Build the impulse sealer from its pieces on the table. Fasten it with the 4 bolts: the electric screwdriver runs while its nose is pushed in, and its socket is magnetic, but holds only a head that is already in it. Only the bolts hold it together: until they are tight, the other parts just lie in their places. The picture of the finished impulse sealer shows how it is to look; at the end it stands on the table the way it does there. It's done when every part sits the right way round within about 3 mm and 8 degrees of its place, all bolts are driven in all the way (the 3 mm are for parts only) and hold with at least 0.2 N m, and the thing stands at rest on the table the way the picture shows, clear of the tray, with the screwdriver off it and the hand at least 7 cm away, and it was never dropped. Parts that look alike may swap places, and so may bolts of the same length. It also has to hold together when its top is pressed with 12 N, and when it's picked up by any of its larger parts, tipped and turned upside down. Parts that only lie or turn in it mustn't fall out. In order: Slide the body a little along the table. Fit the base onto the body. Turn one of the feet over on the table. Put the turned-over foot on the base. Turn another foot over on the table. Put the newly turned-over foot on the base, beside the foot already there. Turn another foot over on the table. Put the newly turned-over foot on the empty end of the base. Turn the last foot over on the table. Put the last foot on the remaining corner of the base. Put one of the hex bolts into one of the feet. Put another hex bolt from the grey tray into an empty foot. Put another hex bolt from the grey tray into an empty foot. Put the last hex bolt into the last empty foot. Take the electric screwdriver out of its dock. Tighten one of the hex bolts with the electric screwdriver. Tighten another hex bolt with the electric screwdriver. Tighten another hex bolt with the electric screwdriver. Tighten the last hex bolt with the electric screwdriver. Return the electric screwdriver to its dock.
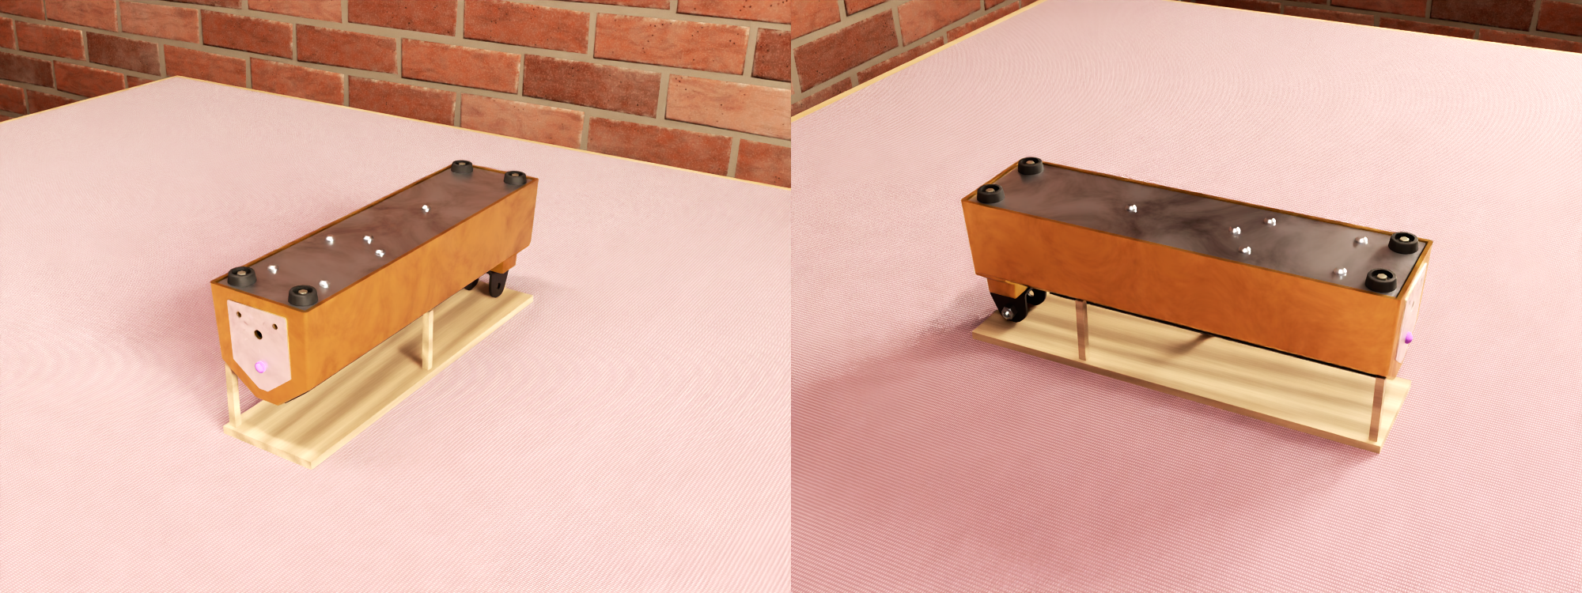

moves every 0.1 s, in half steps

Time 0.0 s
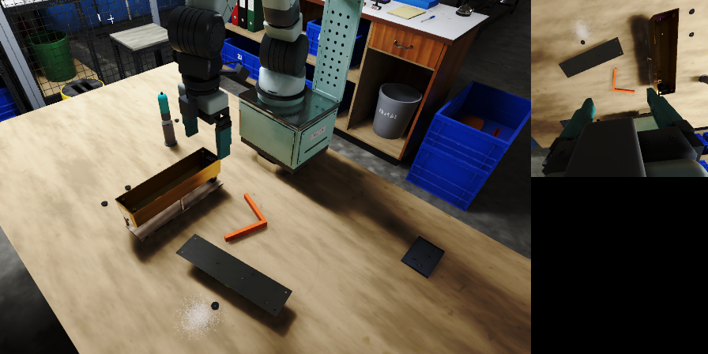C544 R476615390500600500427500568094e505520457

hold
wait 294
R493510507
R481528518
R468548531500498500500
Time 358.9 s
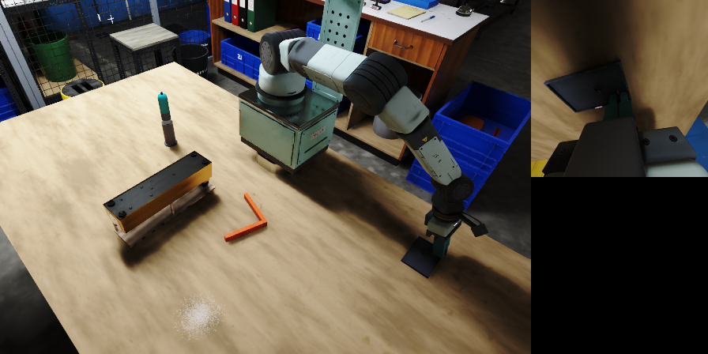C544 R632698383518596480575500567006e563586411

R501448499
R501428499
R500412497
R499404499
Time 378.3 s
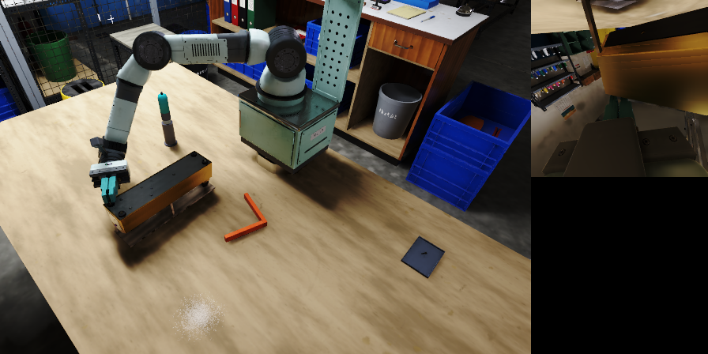C544 R409665394529492405596500529006e429603478

R500500500500500500521
hold
hold
hold
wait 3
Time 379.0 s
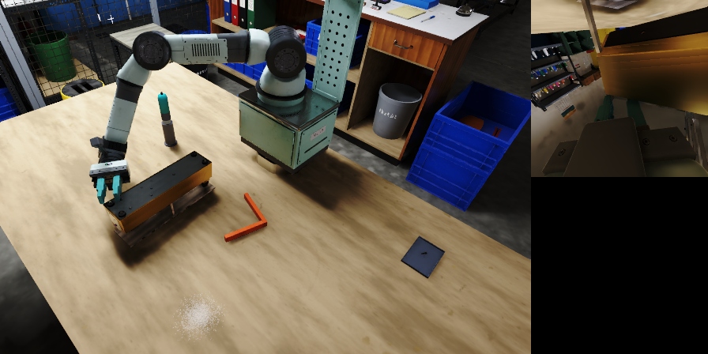C544 R409665394529492405596500529027e429603478

hold
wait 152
R500496500
R501490499
R505482494500498500500
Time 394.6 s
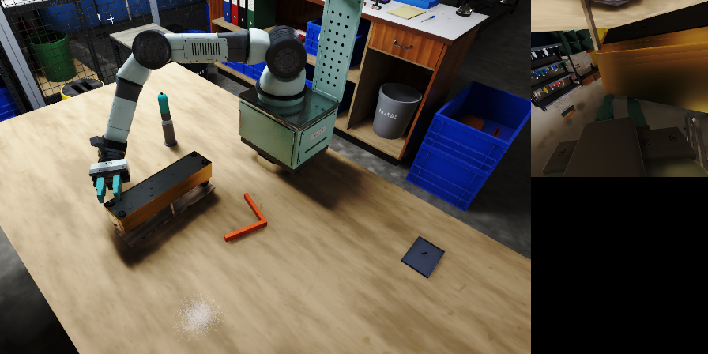C544 R409664394529492405596500529027e429602478

R511474488503496500500
R529464475507490498500
R547456462511484497500
R562458451515480495500
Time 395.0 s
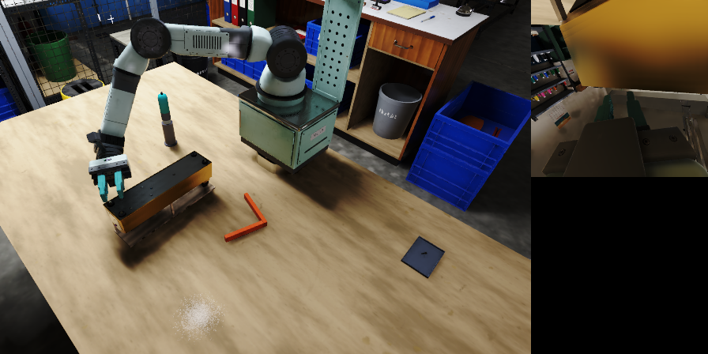C544 R416656388537497407593497537027e430593475

R572466444518476495500
R580476441520474497500
R584484439520474497500
R592492441523474496500
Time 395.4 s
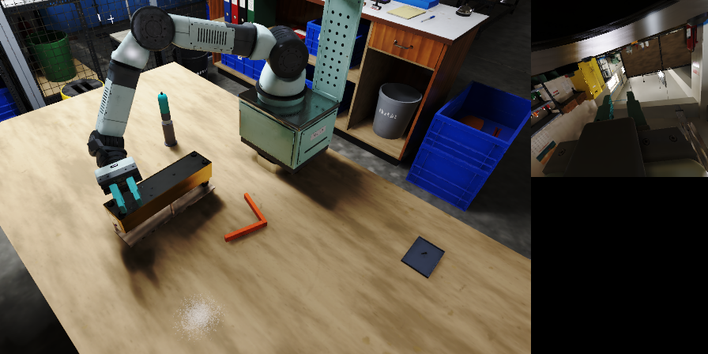C544 R431652377552507415585489551027e435582463

R590498445523474499500
R595502449524472501500
R596506456524472501500
R598512460524474504500
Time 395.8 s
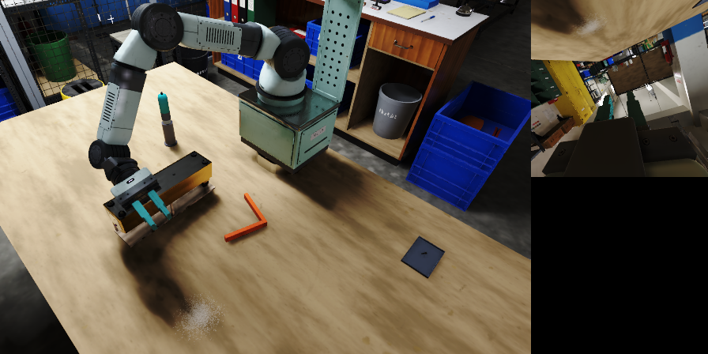C544 R451652366567521429574478564027e442576449

R601514460523474505500
R599516464524476506500
R599516467523476508500
R602520473522476509500
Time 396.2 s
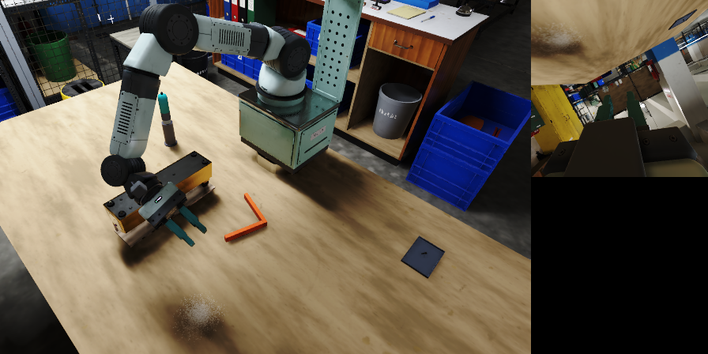C544 R476656358578536450561469573027e452573436

R603524478523476511500
R603524484523476513500
R603522487522476515500
R600522490519478515500
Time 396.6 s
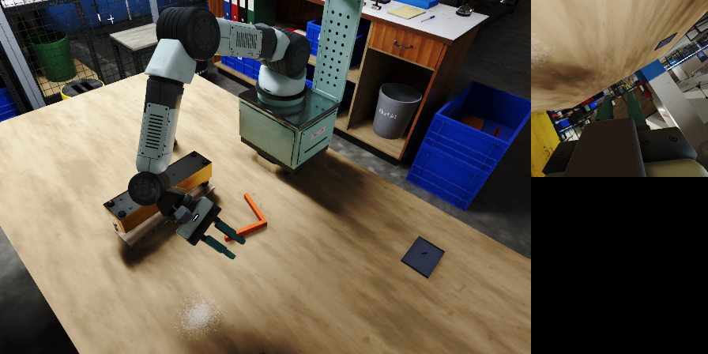C544 R497661355581551471551462577027e465570424

R604524491517476516500
R605522494518476519500
R600520496516478521500
R600518498515480519500
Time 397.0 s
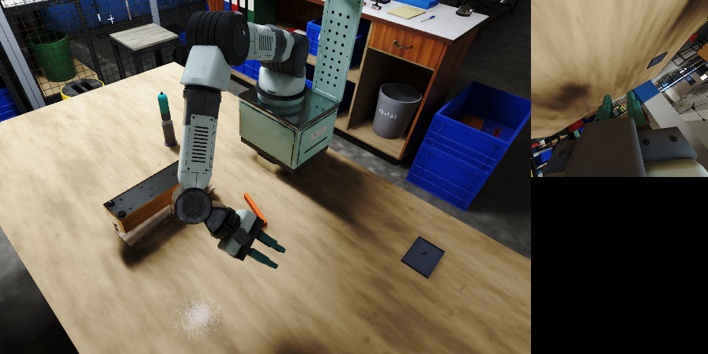C544 R519665354576564491544459580027e482568414

R600520501513480521500
R602522505511480524500
R601522510508480524500
R597522514506480522500
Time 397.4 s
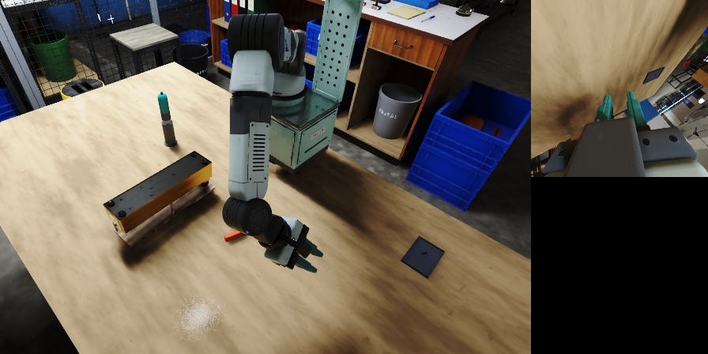C544 R541670355565576507538460583027e501567408

R598522515505480524500
R600520517502482524500
R595520515498482523500
R600520517496482521500
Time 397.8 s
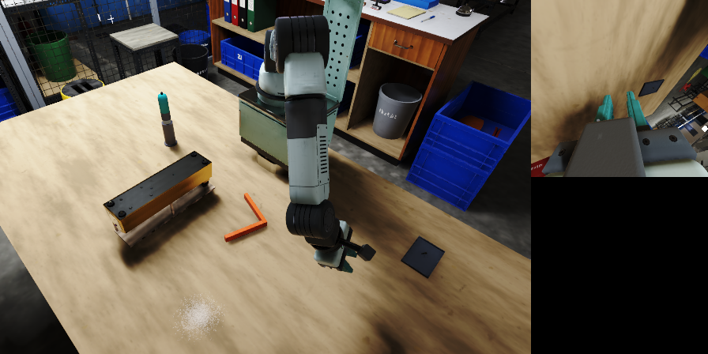C544 R562675359550585515533465588027e521566406

R594518517496484521500
R598518521494482521500
R598518524491484522500
R599516530489484517500
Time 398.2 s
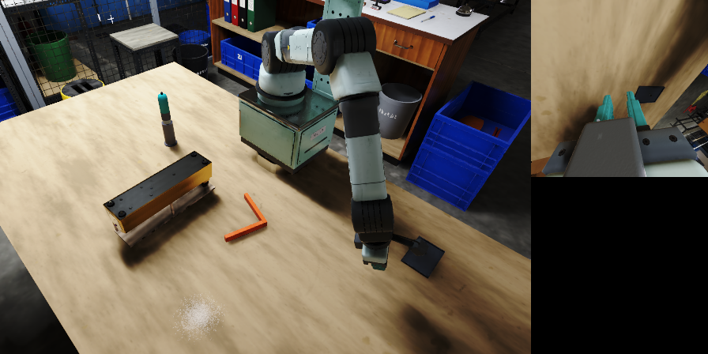C544 R582678363534593516526475593027e542567409

R591516531488484516500
R592516534488484513500
R594514537486486512500
R593518538486486512500
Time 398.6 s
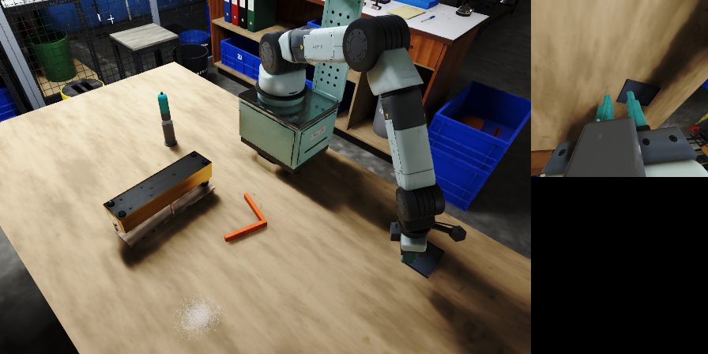C544 R602682371523597510517486597027e560567416

R593524541486486509500
R586534540486486506500
R582540541485488505500
R563540535487492505500
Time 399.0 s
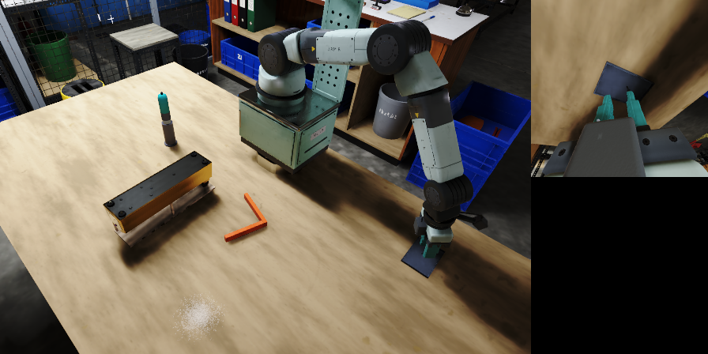C544 R620689380518598502509496600027e575572424

R552534530492492503500
R532524516494494500500
R516512507
R504506504
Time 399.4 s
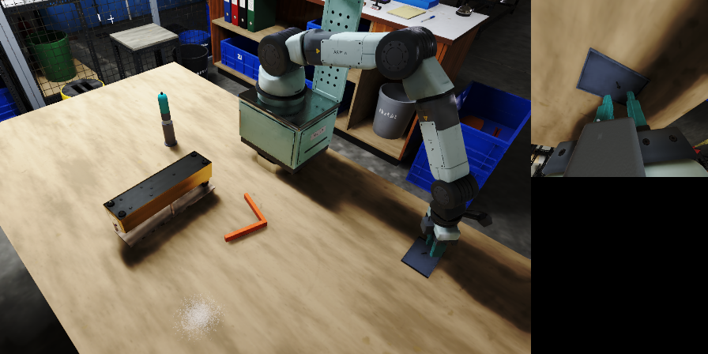C544 R626694383517598499505500600027e581576428

hold
R500500500
hold
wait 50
R500502500499498501497
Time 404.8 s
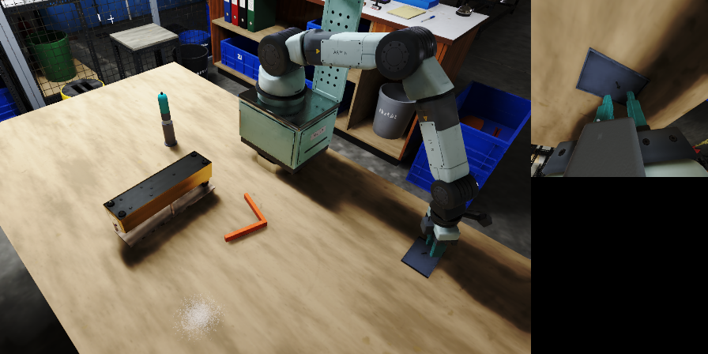C544 R626694383517598499505500600027e581576428

R500506503499490501509
R500512503500484500500
R500516503500482500497
R500518503500482500496
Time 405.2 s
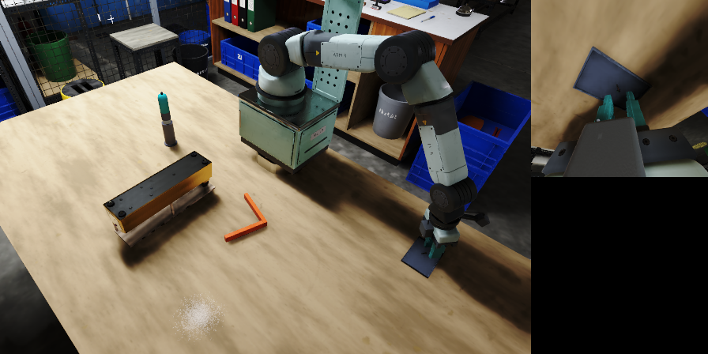C544 R626696384517599501494500600022e581578427

R500516503500490500509
R499512501500496500497
R500510500
R500508500
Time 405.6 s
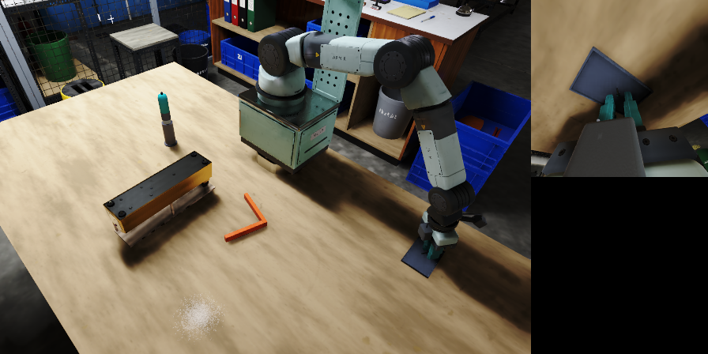C544 R626699384517599501490500600020e581580426

R500506500500500500497
hold
R500506500500500500497
hold
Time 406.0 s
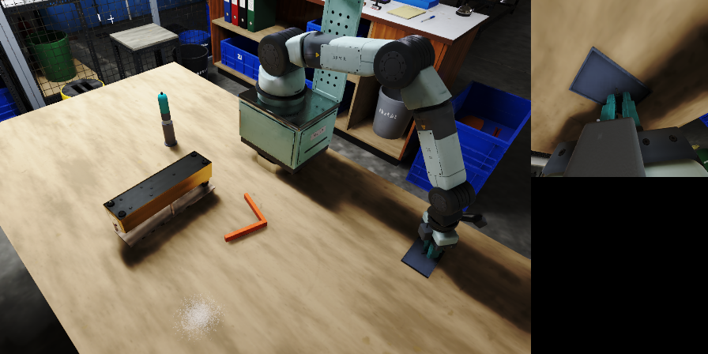C544 R626699384517599502490500600014e581581426

R500506500500500500497
hold
R500506500500500500497
hold
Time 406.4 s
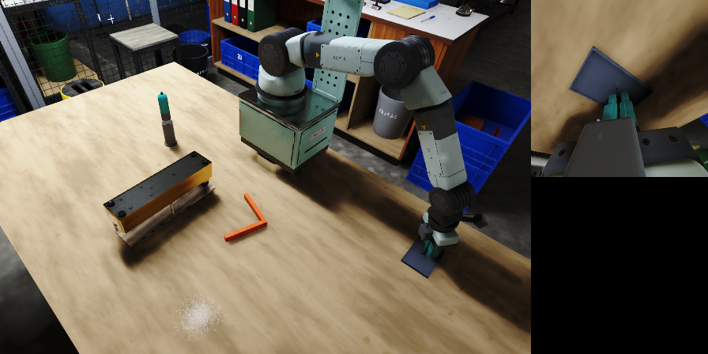C544 R626699384516599502490500600008e581581426

R500506500500500500497
hold
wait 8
R500506500500500497504
hold
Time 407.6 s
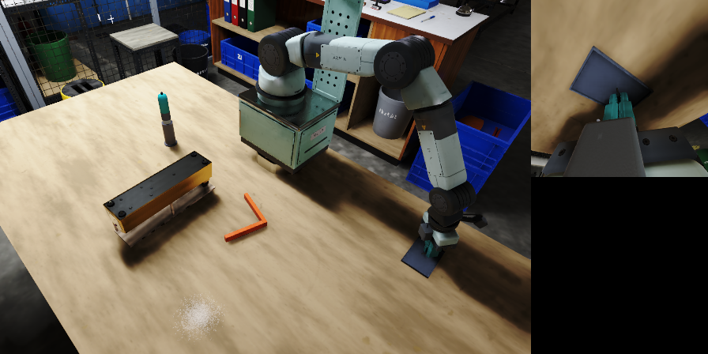C544 R626699384516599502490500600006e581581425

hold
R500506503500500500490
hold
hold
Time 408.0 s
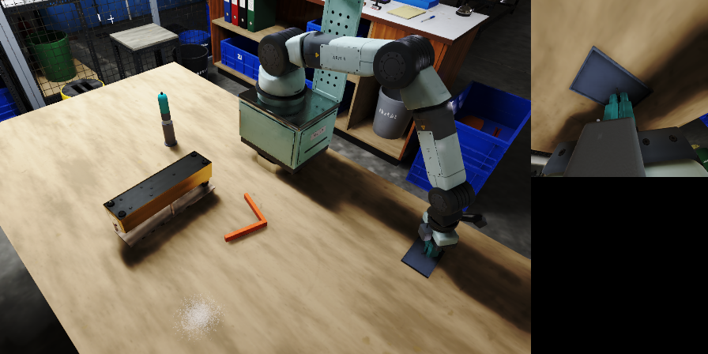C544 R626699384517599501490500600005e581580425

hold
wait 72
R500502500
R497496500
R490488496501502501500
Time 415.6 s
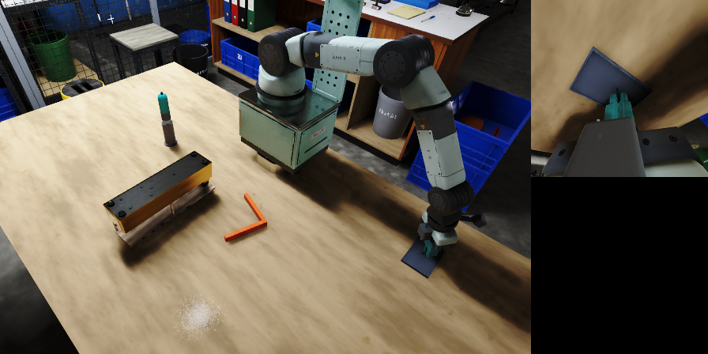C544 R626698384517599501490500600005e581580425

R480476492503502503500
R458468483506502503500
R437462474509502503500
R420462468510502504500
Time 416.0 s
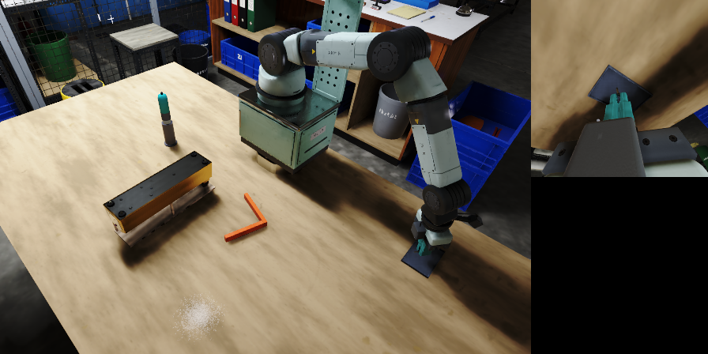C544 R618692380516599505492496600005e575575423

R413466470513500504500
R407472470513500504500
R403478475513502501500
R399480479513504501500
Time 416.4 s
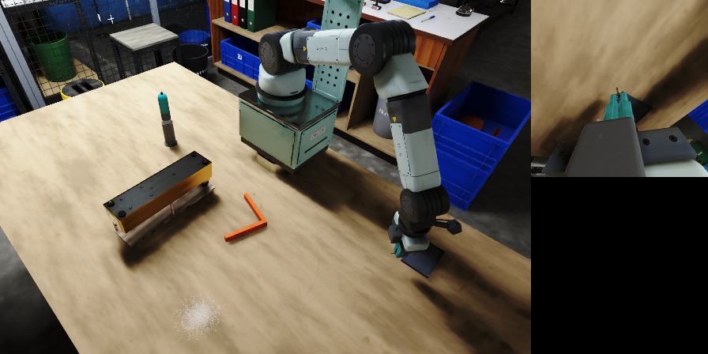C544 R595686374514598514493487599005e564570417

R400484483514502500500
R396484488514502500500
R395484489516502498500
R397484493516504498500
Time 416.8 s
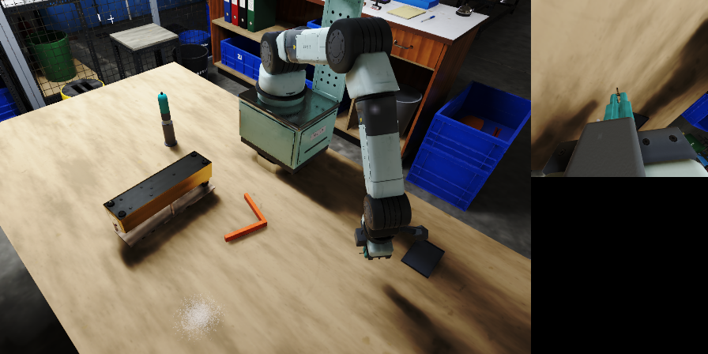C544 R573682371515596524495476597005e550567411

R401484497515504495500
R400484504514504494500
R400484510514502491500
R399482514514504491500
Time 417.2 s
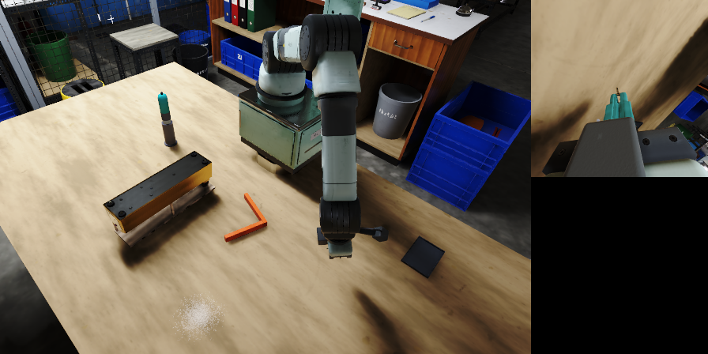C544 R552679372521592534496467594005e535565408

R399482517515504490500
R403486521514504488500
R405488526514504485500
R403484530512506484500
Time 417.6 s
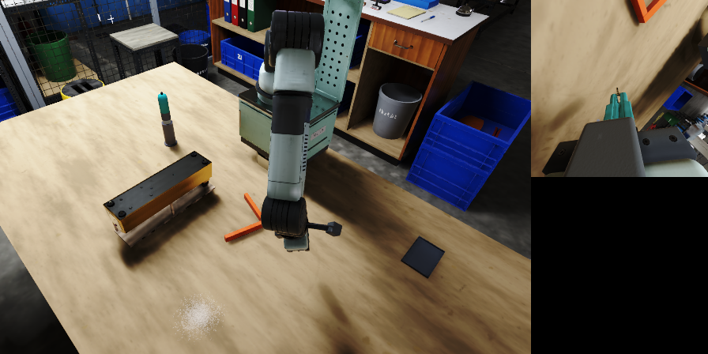C544 R531675377531586542495458590005e519564407

R405482534511506483500
R413482537509506481500
R413482539511508480500
R415482544509508478500
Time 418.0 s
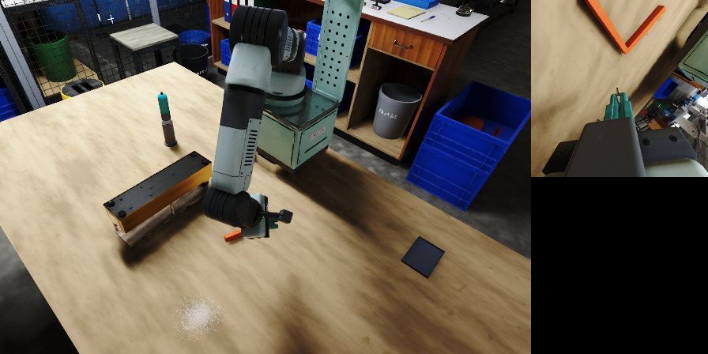C544 R512671385545577545494452588005e502564409

R416480545508508477500
R418478549504508476500
R422478553502510474500
R424476560502512474500
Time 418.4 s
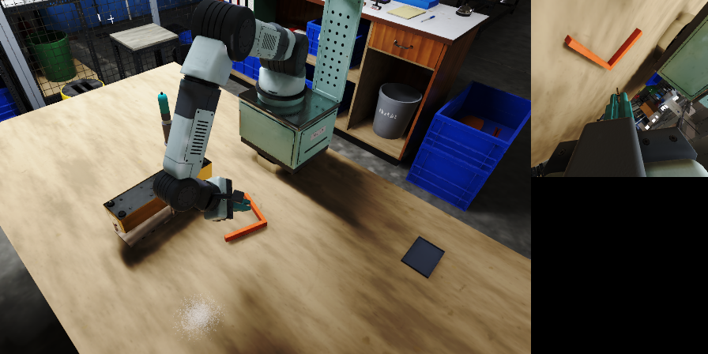C544 R495667396561566543491451587005e485564415

R424474563501512473500
R428474564498512470500
R434478564495514470500
R436478568492516471500
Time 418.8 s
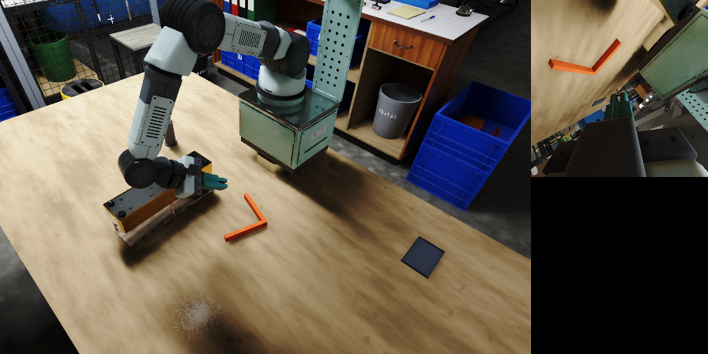C544 R480661409578553534490456589005e468565425

R440478570491516469500
R444476571488516469500
R444474574486518471500
R449476575484520474500
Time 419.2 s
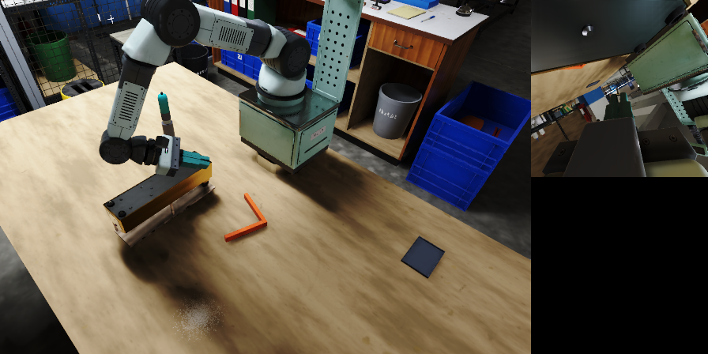C544 R468656425591537519494467594005e453567438

R454482572484520474500
R460486569482520475500
R462490569479520475500
R467494568478520479500
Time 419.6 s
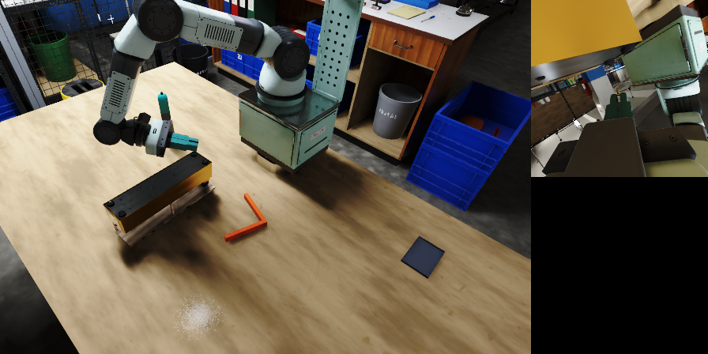C544 R459653440598521500504481598005e442571454

R468502569478522479500
R474516566477522481500
R478528562478520482500
R480532550481516488500
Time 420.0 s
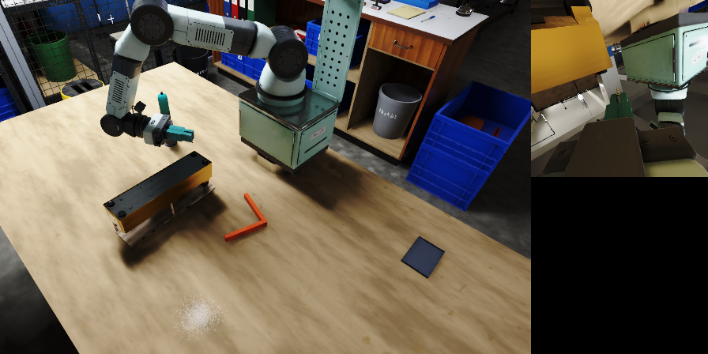C544 R454657453598506482518495598005e434580470

R486528536487512490500
R494518521493508496500
R498508511497504497500
hold
